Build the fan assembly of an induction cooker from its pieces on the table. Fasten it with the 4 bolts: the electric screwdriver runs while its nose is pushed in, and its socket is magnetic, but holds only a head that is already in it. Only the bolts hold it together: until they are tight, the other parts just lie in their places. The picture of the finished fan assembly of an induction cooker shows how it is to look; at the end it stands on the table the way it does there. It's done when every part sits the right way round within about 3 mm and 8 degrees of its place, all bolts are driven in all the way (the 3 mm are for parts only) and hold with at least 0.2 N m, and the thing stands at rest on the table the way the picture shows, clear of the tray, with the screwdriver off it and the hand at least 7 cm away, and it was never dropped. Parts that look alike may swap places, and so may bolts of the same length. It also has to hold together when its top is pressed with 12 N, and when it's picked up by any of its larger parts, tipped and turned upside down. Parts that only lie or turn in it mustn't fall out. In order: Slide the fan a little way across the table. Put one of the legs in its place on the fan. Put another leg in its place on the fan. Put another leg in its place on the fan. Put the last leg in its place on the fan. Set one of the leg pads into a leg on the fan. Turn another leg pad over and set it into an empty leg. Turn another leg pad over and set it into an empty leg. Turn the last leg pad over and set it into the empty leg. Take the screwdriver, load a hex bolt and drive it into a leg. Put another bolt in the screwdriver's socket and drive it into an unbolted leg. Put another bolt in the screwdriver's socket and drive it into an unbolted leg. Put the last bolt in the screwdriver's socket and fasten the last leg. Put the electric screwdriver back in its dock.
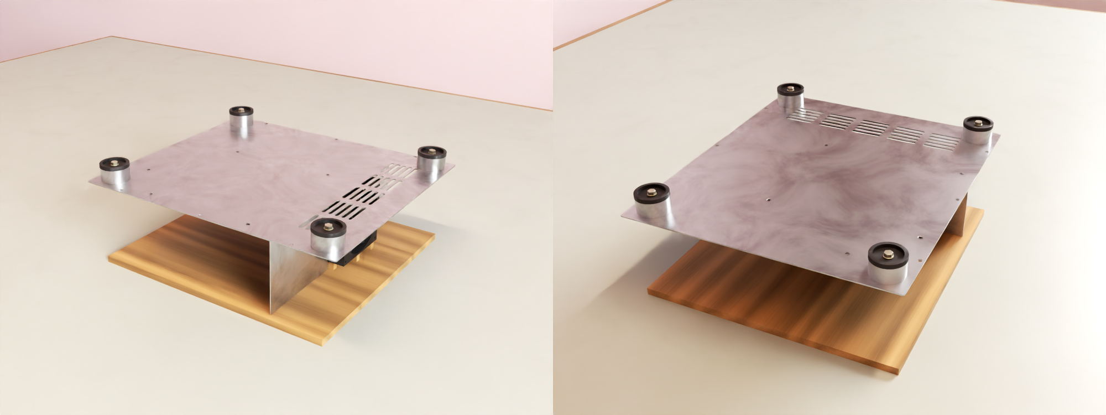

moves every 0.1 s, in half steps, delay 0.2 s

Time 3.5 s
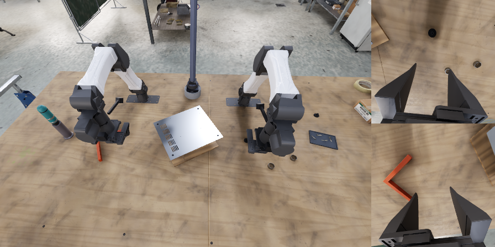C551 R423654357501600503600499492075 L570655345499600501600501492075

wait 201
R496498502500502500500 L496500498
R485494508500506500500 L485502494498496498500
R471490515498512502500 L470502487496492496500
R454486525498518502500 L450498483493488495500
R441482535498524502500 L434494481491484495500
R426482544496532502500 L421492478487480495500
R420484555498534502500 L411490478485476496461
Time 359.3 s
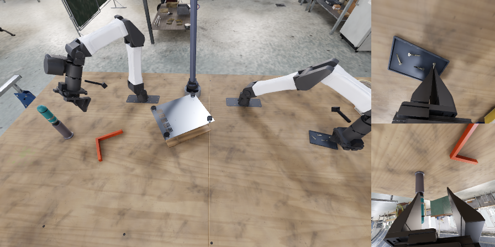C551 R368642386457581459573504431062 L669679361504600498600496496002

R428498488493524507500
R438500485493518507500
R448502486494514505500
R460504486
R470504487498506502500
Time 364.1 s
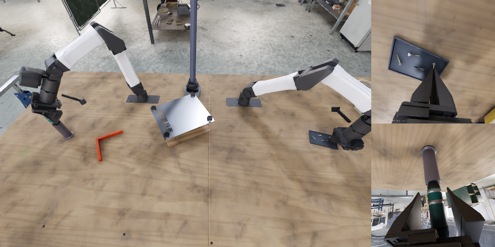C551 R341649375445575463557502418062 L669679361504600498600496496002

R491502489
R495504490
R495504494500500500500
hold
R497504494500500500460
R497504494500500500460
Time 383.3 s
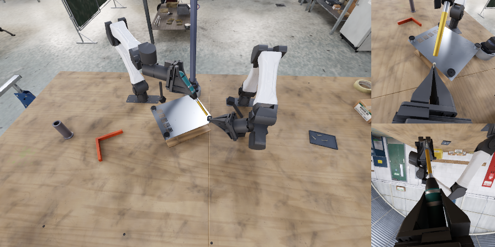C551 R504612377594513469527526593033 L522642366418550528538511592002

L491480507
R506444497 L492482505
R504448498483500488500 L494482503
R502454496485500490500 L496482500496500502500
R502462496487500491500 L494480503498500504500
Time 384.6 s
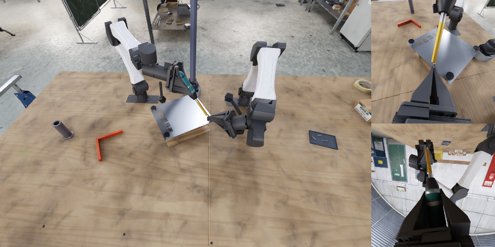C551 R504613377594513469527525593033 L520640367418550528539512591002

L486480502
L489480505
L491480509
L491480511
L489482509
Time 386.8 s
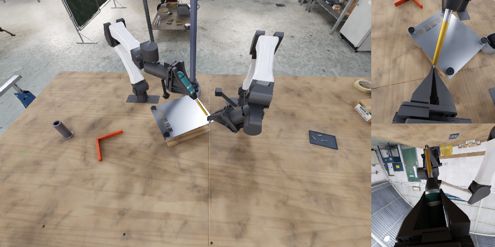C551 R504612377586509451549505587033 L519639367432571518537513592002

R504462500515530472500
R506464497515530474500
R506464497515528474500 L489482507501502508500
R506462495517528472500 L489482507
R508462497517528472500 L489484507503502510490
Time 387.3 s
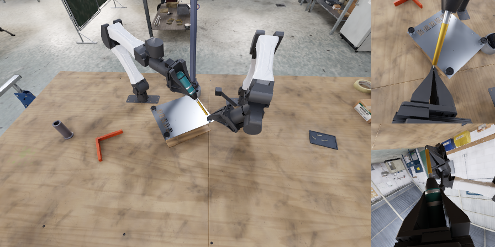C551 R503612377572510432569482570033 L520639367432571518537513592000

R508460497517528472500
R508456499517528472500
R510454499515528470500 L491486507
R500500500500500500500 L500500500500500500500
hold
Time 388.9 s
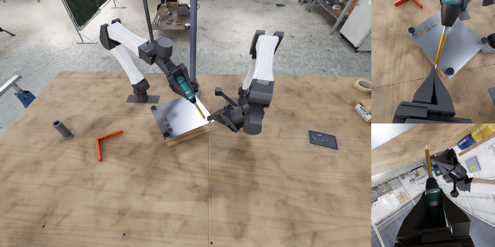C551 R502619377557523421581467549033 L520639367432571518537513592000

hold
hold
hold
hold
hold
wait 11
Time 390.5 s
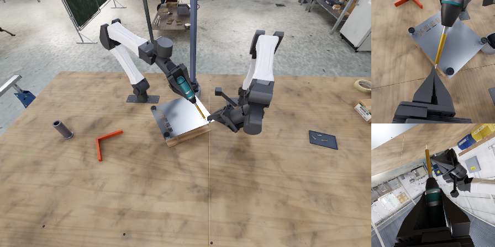C551 R502619377557523421581467549033 L520639367432571518537513592000

hold
hold
hold
hold
hold
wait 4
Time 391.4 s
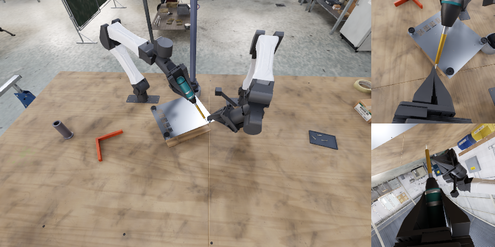C551 R502619377557523421581467549033 L520639367432571518537513592000

hold
hold
hold
hold
hold
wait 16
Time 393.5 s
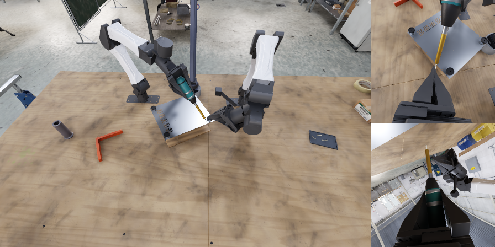C551 R502619377557523421581467549033 L520639367432571518537513592000

hold
hold
hold
hold
hold
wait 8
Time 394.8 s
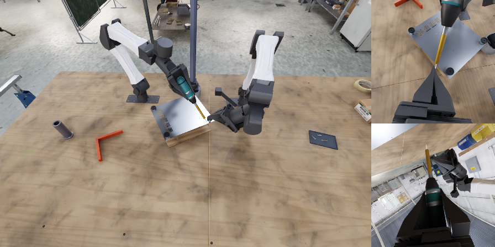C551 R502619377557523421581467549033 L520639367432571518537513592000

hold
hold
hold
hold
hold
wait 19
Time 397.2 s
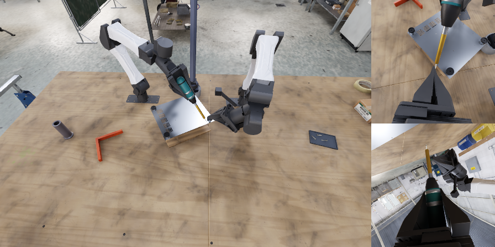C551 R502619377557523421581467549033 L520639367432571518537513592000

hold
hold
hold
hold
hold
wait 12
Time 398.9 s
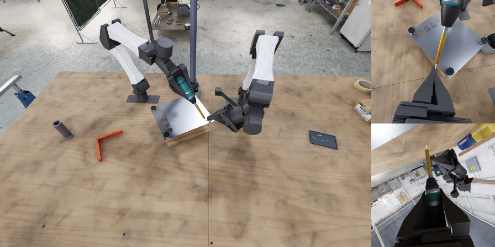C551 R502619377557523421581467549033 L520639367431571518537513592000

hold
hold
hold
hold
hold
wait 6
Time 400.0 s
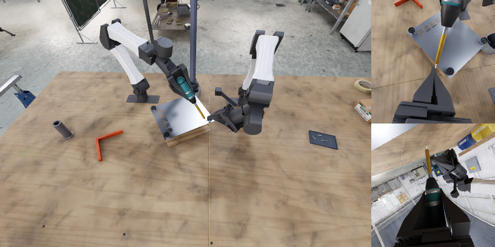C551 R502619377557523421581467549033 L520639367431571518537513592000

hold
hold
hold
hold
hold
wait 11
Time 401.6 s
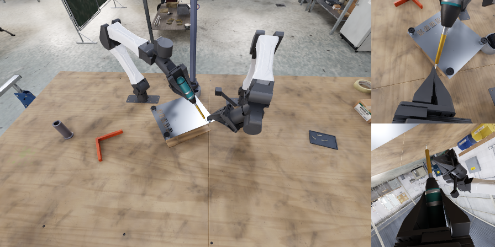C551 R502619377557523421581467549033 L520639367431571518537513592000

hold
hold
hold
hold
hold
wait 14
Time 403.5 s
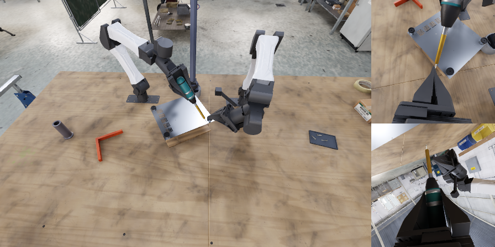C551 R502619377557523421581467549033 L520639367431571518537513592000

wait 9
R504444496 L502494498
R496428498488500483500 L511490493
R491412507486498483500 L527482487500500500500
R490396517486494483500 L546472481498496498500
R497394525487490487500 L568474480493494495500
R507406527487486493500 L589486484491492491500
R516422534490480499500 L603498489487490487500
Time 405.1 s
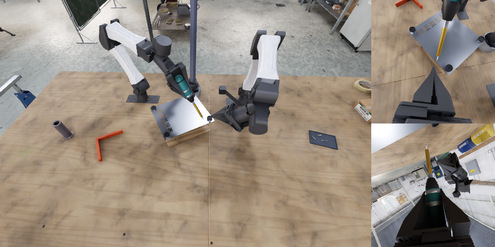C551 R499616380559527423580469551033 L526635365432571516536513592000

R521432544492474505500 L608506490484488486500
R523438548493472507500 L606514492484488484500
R526440550493470509500 L604524493486486481500
R526444550493470509500 L606528492488486479500
R526444551495468509500 L614530490490488479500
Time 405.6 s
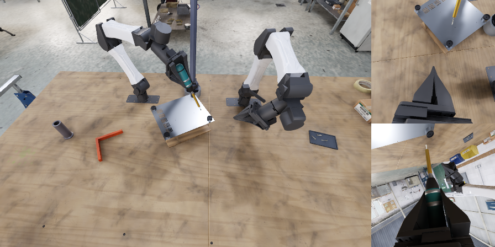C551 R501612391567538436574481565033 L551637361439579502529520594000

R526444551495468507500 L616530493492488481514
R528444551495468507500 L614528498494488481509
R528446551495468507500 L613526500496488478500
R526448551495468507500 L615526499498488478500
R521452548497470506500 L615528499498488480500
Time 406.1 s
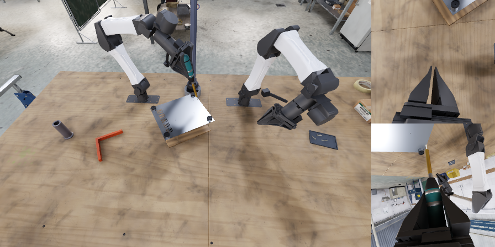C551 R503610404571554456557492582033 L577644360453588490522522595008

R521456544496470504500 L614528498500490480500
R522462538496474502500 L613530500502490480500
R522466536496476500500 L613532504502488480500
R521470530498480498500 L614534514504488479500
R521474524498482496500 L617532519504488479500
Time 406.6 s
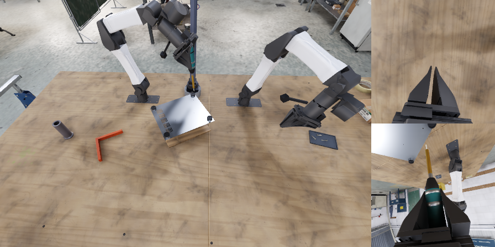C551 R505608416570567474537498593033 L603650360469594486516519597008

R518478518497486492500 L617532519506490479500
R517480512494490487500 L616532515508490481500
R517480508 L616530515508488483500
R515482504 L617526517508488483500
R512478501 L613526520510490483500
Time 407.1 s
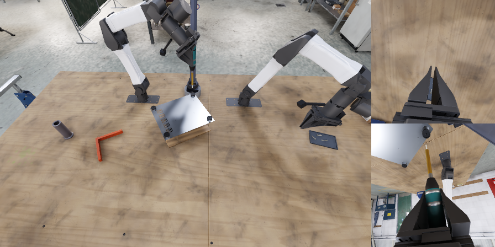C551 R506609421568571481527499596033 L630658364486598488509513599008

R512474499 L602530517510490485500
L584532517509492489500
L570532516509492491500
L558532514507494493500
R514470496 L545532509505496493500
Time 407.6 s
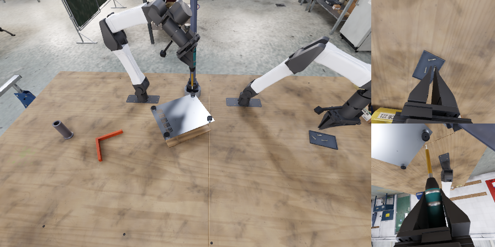C551 R506611421568571482526499596033 L653664367498600495502506600008

R514470496496500484500 L531530507504498496500
L519528504504498498500
L510524503
R516470496 L506520503
L502518504
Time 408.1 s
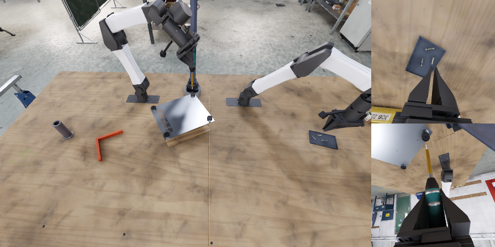C551 R506611421568571482527499596033 L660669369502600498499502600008

L501516506
hold
hold
hold
hold
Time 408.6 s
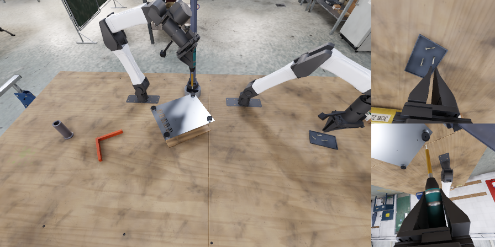C551 R506611421568571482527499596033 L661670369503600498499503600008

hold
hold
hold
hold
hold
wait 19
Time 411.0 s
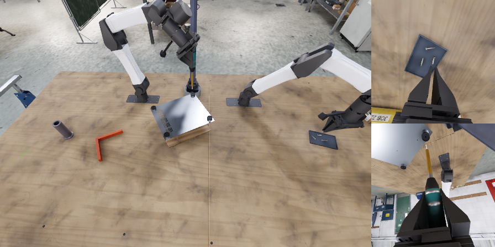C551 R506611421568571482527499596033 L661670369503600498499502600008

hold
hold
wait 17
R516472496 L500514504
R516476498496502484500 L500522504
R518482500 L500530502
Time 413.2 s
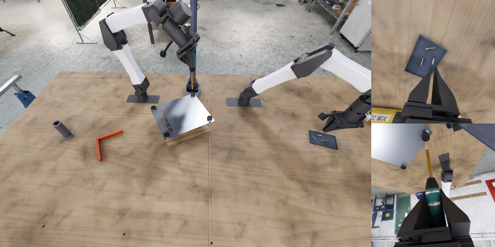C551 R506611421568571482527499596033 L661670368503600498499502600008

R516490498 L500540502
R514494500496502484500 L498544504500498502500
R514492500 L496542502
R516486498496500484500 L494536501
R518480496 L496526500
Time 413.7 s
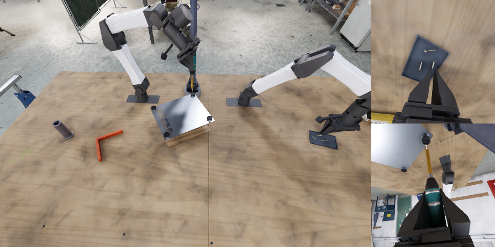C551 R506616422567572481528499596033 L661677368502600497499503600008

R518476496 L496518502
L498514502
hold
hold
L496514500502500502497
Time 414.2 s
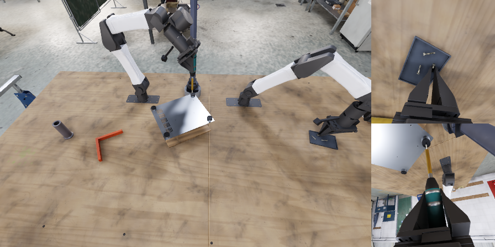C551 R506618422567572481528499596033 L661679368503600497499503600008

hold
L498514500500498502497
hold
hold
L498514500500500502504
L498514500
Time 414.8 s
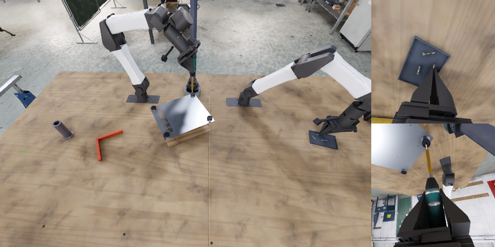C551 R506618422567572481528499596033 L660679369503600498499502600002

hold
hold
hold
hold
hold
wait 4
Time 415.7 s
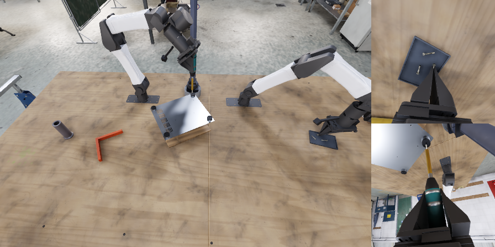C551 R506618422567572481528499596033 L661679369503600498499502600002

hold
hold
hold
hold
hold
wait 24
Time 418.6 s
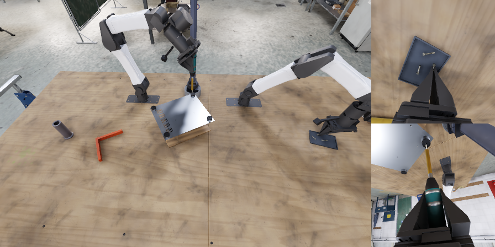C551 R506618422567572481528499596033 L661679369503600498499502600002

hold
hold
hold
hold
hold
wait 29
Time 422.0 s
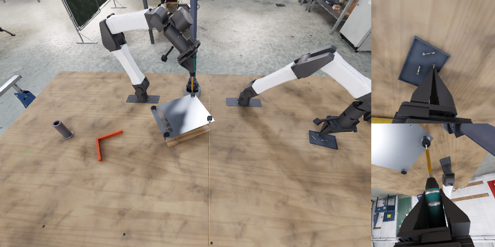C551 R506618422567572481528499596033 L660679369503600498499502600002

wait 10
R516470496 L498512498
R516472498 L494494497
R518476500 L491474493498500500500
R518480498 L485452490496500500500
R518480498 L476434486492500501500
R516478498 L452428485489502505500
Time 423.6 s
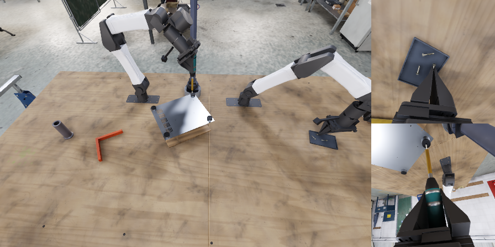C551 R506619422567572481528499596033 L659678369501600498499502600002

L426434484485504510500
R518470498 L404446486483506514500
R518470500 L392458488484506518500
R518470496 L386466490486506522500
R515472492 L384468491488506521500
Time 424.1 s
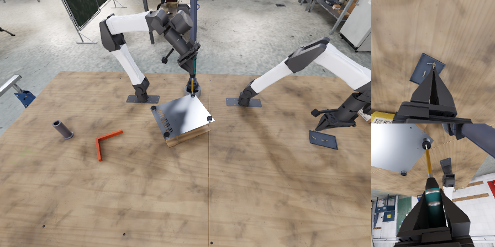C551 R506620422567572481528499596033 L644665366493599489502511599002

R517472490496502484500 L384468491488506523500
R517474492 L386468486488504523500
R517474494 L388468486490504523500
R518476498496500484500 L388466488493506525500
R516474498496498484500 L388464492495506525500
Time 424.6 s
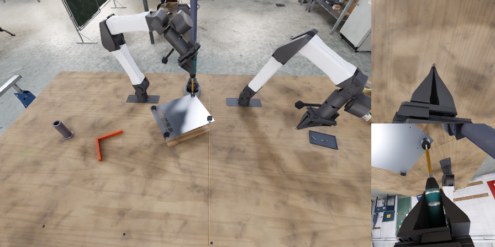C551 R506621422567572481528499596033 L617658363474595481504521598002

R516476498 L387464494495506527500
R516474496496500486500 L383466497497506526500
R513470491496502484500 L379468497499506528500
R513470491496502484500 L379468499501506528500
R513472491 L383466499503508528500
